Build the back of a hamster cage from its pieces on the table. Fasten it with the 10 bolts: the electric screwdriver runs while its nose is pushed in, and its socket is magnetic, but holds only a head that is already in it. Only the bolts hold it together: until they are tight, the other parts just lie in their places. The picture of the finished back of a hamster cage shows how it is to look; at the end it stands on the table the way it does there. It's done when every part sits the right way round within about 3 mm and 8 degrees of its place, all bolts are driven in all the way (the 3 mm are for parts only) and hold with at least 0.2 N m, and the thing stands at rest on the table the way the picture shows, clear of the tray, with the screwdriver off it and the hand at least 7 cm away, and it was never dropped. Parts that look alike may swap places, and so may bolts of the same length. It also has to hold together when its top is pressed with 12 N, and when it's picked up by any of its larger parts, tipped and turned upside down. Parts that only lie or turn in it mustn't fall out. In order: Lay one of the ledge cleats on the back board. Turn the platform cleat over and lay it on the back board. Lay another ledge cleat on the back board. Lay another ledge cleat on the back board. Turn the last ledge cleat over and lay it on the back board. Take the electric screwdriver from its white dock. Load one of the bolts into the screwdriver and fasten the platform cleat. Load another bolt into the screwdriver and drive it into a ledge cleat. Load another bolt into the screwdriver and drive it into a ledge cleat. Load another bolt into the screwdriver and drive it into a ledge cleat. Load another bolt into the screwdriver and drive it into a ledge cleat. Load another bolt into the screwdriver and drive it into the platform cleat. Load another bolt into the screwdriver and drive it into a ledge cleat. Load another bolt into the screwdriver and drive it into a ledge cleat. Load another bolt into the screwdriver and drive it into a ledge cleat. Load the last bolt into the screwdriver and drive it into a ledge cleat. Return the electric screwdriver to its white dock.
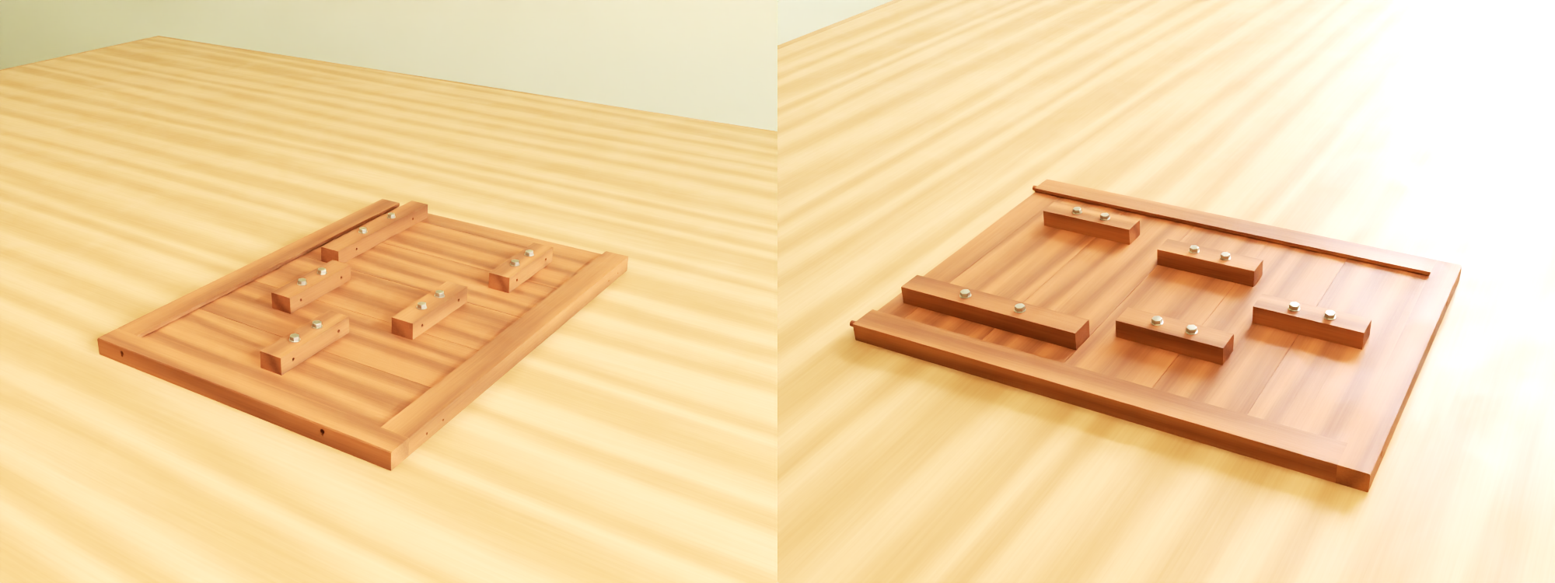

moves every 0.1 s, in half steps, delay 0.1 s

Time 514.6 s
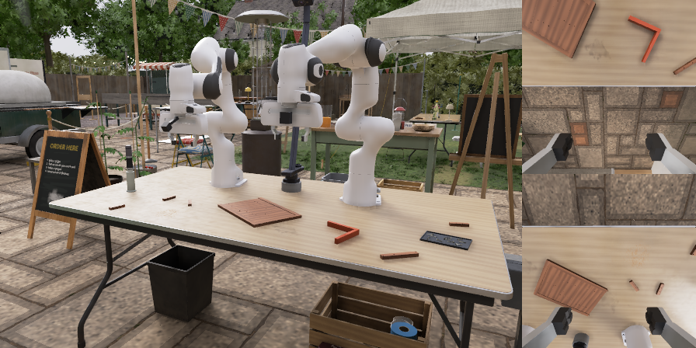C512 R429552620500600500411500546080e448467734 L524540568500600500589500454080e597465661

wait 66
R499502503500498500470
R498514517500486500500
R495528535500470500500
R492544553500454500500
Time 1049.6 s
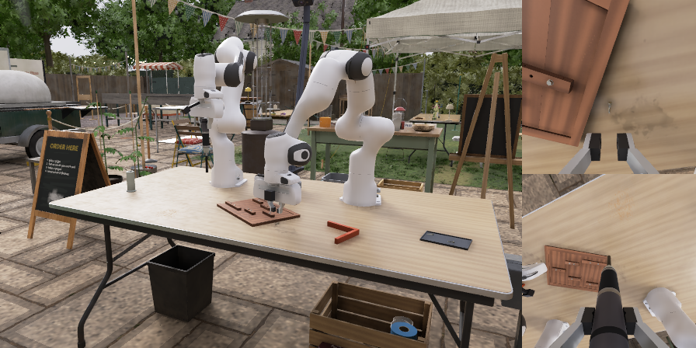C512 R444540661499600498435501576030e470463776 L515614607500600500575500434016e582477645

L503518501
hold
hold
hold
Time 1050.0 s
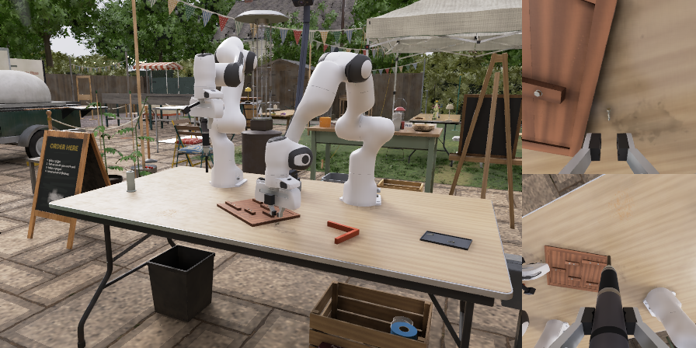C512 R444540661499600498435501576030e470463776 L516617607500600500573500431016e581479643

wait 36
L500502500500500500504
L500510500
L499522498
L496526498e489518481
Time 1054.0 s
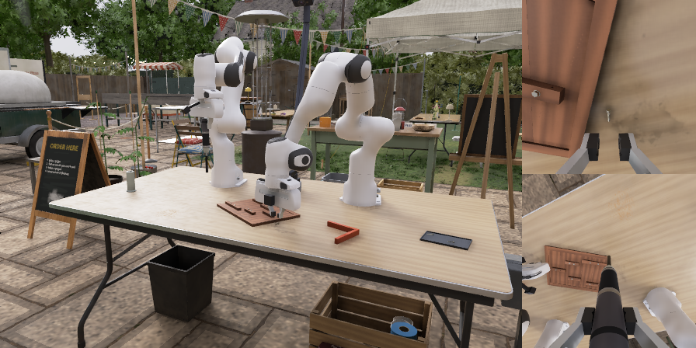C512 R444540661499600498435501576030e470463776 L516618607500600500573500431020e580479643

L497526499
L497520499
L498516501
L497510499500500500503
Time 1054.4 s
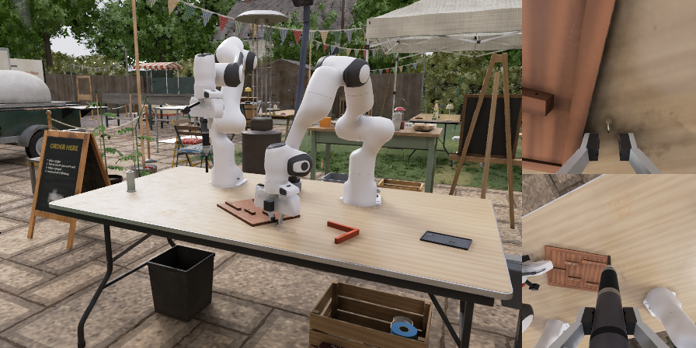C512 R444540661499600498435501576030e470463776 L515623607500600500573500431020e578483640

L500508500
L502506499
L502506499500500500495
hold
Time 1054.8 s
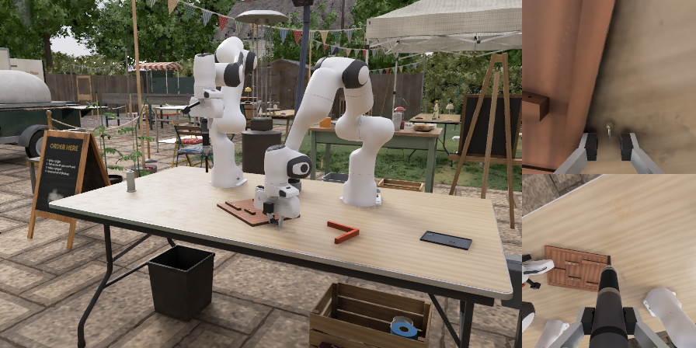C512 R444540661499600498435501576030e470463776 L515625607500600500573500431023e577484639

L500504500
hold
hold
hold
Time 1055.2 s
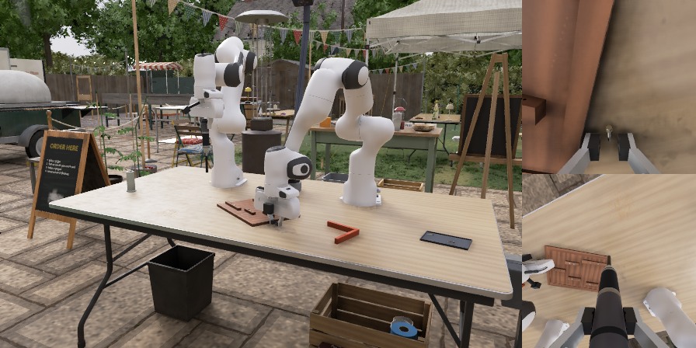C512 R444540661499600498435501576030e470463776 L515626607500600500573500431018e577485638

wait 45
L499500498500500500482
hold
L500500500
hold
L500498500
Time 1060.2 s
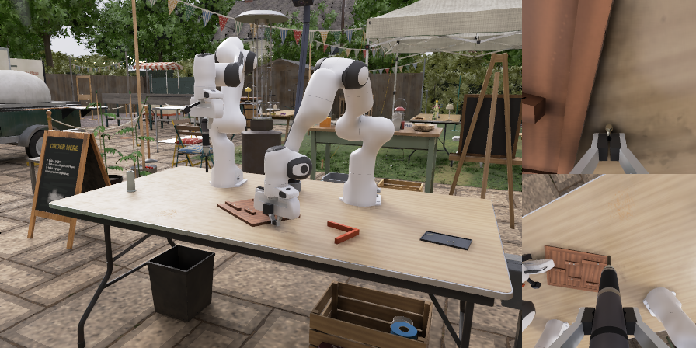C512 R444540661499600498435501576030e470463776 L515626607500600500573500431002e577485638

L500492500
L500484500
L500478500
L500476500
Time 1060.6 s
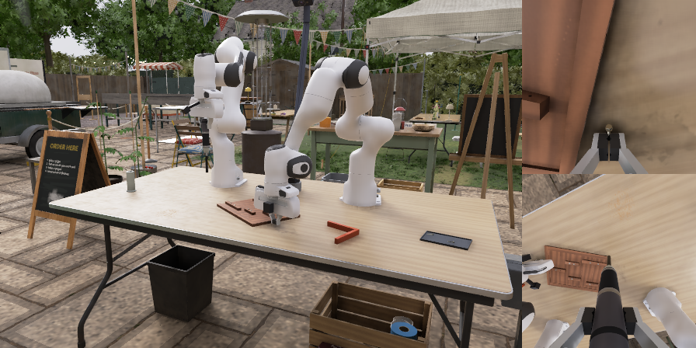C512 R444540661499600498435501576030e470463776 L515624607500600500573500431002e577484639

L498484501
hold
hold
hold
